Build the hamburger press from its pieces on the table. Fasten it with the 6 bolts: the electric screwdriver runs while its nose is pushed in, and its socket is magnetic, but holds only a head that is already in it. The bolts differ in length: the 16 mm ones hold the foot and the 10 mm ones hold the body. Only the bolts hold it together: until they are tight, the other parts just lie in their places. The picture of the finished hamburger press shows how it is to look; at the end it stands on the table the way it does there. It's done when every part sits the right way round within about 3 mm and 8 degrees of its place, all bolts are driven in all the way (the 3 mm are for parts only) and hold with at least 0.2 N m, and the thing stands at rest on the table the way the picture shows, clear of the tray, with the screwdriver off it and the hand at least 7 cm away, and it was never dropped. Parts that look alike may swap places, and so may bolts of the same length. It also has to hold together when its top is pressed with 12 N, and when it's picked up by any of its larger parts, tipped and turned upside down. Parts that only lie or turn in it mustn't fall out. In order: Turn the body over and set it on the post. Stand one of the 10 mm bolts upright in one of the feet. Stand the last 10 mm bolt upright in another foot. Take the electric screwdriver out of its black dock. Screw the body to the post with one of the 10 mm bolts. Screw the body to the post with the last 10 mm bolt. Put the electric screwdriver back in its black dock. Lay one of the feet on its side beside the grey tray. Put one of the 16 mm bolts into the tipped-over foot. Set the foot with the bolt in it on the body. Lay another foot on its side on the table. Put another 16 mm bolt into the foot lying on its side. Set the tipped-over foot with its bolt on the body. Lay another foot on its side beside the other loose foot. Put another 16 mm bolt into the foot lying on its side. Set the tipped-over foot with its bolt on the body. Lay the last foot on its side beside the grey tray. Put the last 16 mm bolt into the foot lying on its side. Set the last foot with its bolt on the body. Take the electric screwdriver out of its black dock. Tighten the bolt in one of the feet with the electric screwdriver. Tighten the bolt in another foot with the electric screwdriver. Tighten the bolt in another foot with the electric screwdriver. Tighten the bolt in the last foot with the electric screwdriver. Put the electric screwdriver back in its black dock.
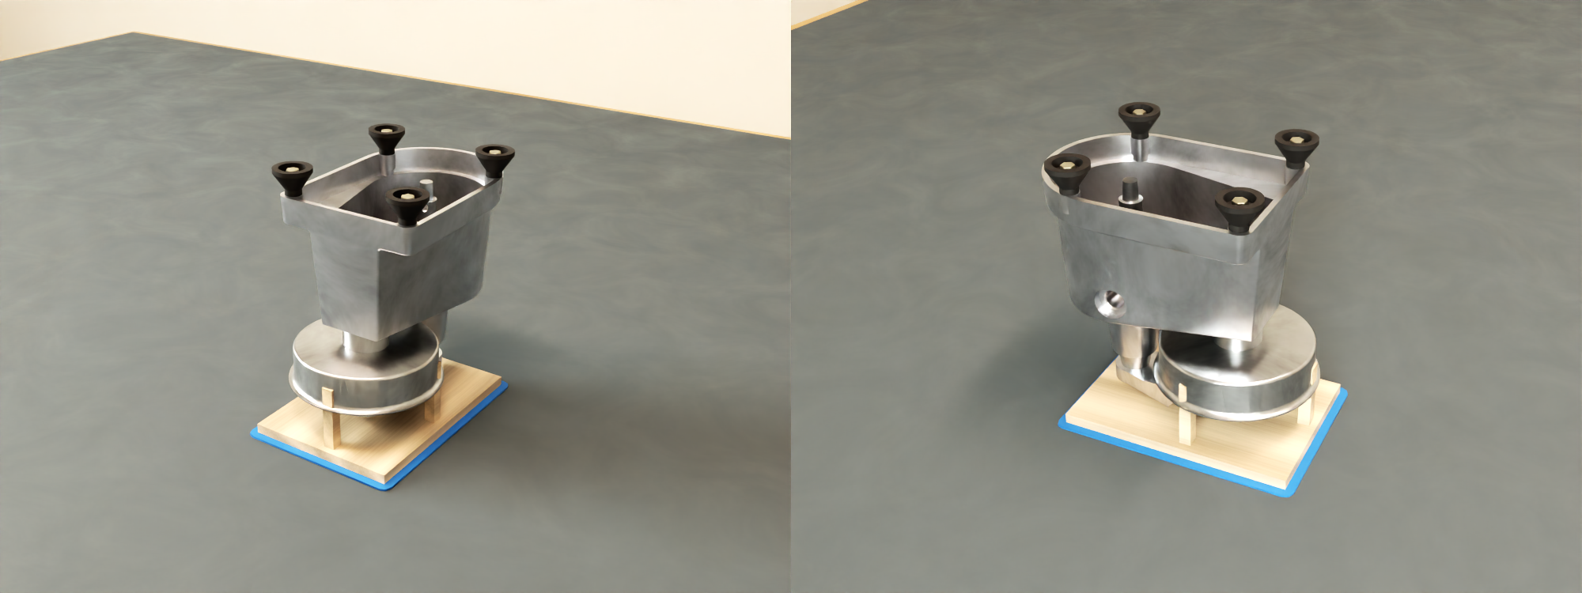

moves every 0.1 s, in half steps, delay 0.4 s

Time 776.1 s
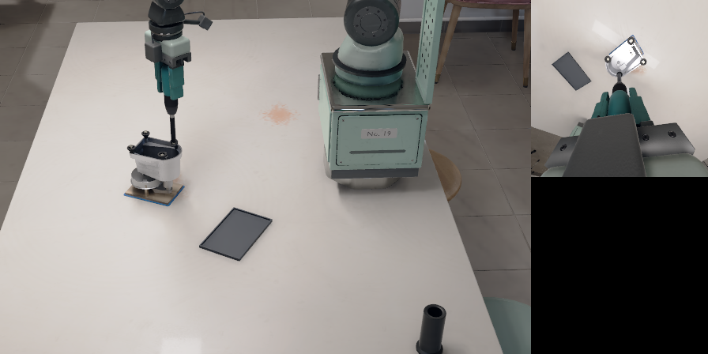C535 R452712630499600496433502574035e509603664

hold
hold
R500500503
hold
hold
hold
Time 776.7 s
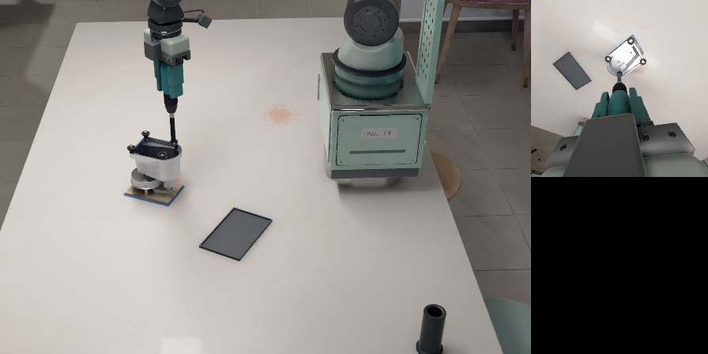C535 R452711630499600496433502574035e509603664

R501500501
hold
hold
hold
hold
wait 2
